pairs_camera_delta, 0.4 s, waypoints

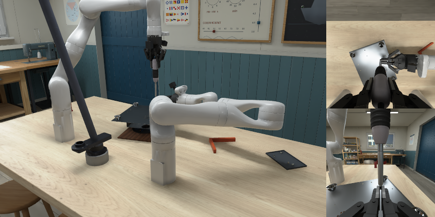R -21 -51 1477, -79 -8 61, 61 -26 75, 3. L -42 -235 1429, 2 95 31, 79 18 -58, 31. Camera 599, -2 -95 -31

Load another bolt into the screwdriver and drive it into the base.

R: position x=+0 y=-1 z=+0 rotation rx=+0.0 ry=-0.1 rz=+0.3 grip=-1 | L: position x=+1 y=+5 z=+1 rotation rx=-0.4 ry=+0.4 rz=-0.3 grip=-10
